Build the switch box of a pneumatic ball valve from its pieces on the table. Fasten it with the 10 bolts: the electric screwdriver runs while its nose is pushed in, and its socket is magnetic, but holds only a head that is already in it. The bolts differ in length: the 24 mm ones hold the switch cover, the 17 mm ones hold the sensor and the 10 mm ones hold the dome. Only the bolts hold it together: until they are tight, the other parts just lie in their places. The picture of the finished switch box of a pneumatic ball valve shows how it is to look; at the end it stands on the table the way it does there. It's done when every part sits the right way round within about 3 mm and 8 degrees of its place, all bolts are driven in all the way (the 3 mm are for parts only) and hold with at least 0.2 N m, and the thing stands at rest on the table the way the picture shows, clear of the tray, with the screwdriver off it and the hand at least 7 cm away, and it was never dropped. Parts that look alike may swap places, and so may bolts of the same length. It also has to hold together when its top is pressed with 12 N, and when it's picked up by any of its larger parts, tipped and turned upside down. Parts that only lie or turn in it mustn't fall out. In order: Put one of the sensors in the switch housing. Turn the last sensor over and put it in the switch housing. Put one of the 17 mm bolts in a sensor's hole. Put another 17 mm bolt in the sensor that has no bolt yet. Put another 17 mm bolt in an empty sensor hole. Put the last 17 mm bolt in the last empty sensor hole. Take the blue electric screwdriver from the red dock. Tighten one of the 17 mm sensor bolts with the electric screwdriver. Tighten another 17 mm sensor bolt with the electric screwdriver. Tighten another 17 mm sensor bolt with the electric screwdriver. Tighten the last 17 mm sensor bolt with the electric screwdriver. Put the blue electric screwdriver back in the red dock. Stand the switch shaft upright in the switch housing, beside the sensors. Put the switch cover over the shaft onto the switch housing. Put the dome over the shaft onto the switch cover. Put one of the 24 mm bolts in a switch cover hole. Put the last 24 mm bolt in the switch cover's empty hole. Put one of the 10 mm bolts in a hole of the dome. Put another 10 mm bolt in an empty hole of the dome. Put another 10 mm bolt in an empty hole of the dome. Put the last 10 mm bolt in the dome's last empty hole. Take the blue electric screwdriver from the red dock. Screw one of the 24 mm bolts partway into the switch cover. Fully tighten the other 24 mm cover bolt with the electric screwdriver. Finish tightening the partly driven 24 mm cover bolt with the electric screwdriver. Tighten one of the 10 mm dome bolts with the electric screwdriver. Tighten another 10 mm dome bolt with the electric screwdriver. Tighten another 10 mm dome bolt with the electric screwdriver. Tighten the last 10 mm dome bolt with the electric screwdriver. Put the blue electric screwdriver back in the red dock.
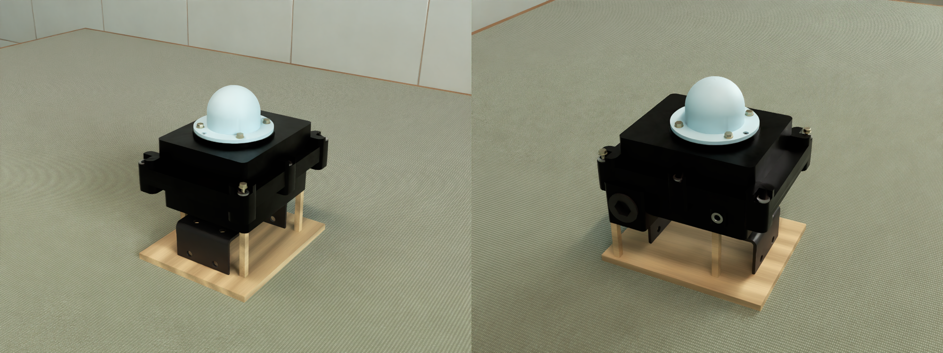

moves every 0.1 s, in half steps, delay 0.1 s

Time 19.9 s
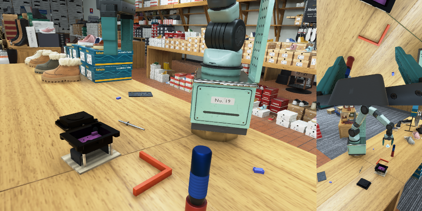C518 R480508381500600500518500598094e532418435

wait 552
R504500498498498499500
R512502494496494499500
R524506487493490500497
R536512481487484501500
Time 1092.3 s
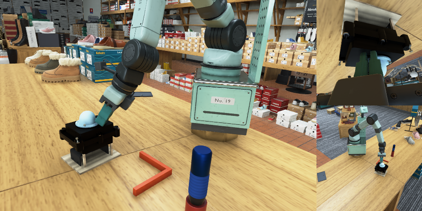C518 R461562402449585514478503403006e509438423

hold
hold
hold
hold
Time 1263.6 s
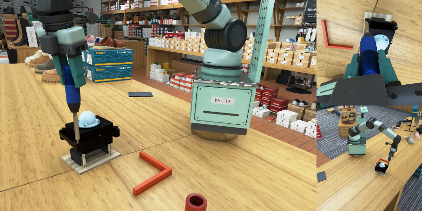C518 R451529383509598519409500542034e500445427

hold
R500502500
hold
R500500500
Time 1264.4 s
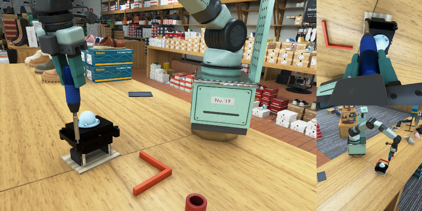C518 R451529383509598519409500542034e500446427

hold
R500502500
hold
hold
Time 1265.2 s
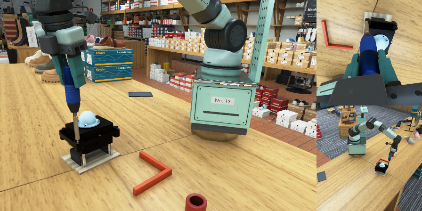C518 R451529383509598519409500542034e500446427

hold
hold
hold
hold
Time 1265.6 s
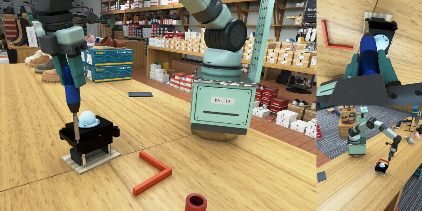C518 R451529383509598519409500542034e501446426

hold
hold
hold
hold
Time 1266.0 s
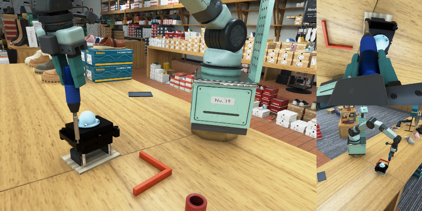C518 R451529383509598519409500542034e501446426

hold
hold
hold
hold
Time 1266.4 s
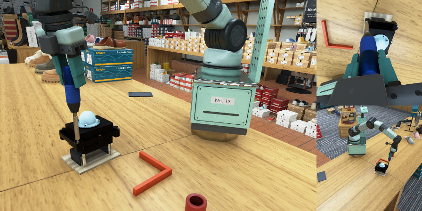C518 R451529383509598519409500542034e501446426

hold
hold
hold
hold
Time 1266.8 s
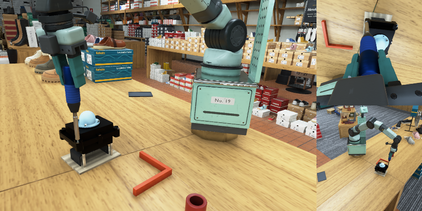C518 R451529383509598519409500542034e501446426

hold
hold
hold
hold
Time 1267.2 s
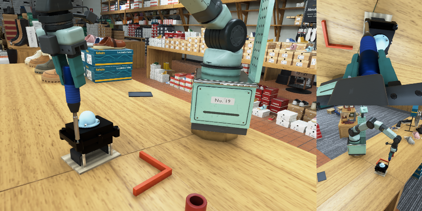C518 R451529383509598519409500542034e501446426

hold
hold
hold
hold
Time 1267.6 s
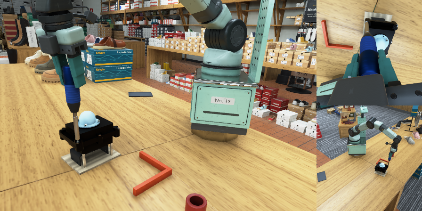C518 R451529383509598519409500542034e501446426

hold
hold
hold
hold
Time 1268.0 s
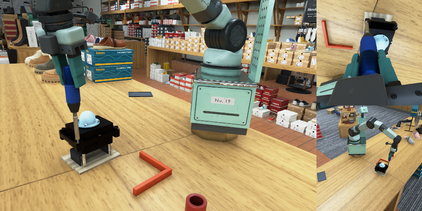C518 R451529383509598519409500542034e501446426

hold
hold
hold
R500504500
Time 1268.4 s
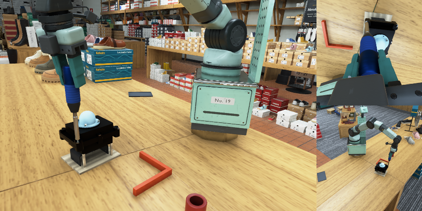C518 R451529383509598519409500542034e501446426

hold
R500504500
R500506500
hold
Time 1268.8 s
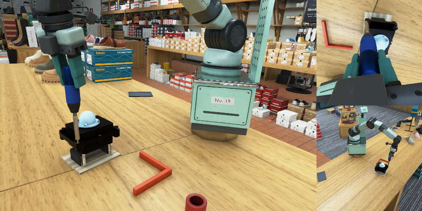C518 R451529383509598519409500542034e501446426

hold
R500506500
hold
hold
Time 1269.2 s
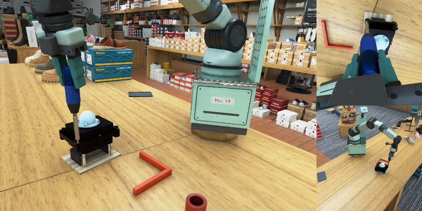C518 R451529383509598520409500542034e500446426

R502506501
hold
R500506500
hold
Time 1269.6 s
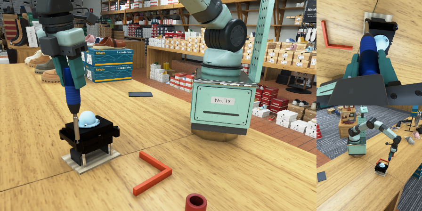C518 R451530383509598519409500542034e501446426

hold
R500506500
hold
hold
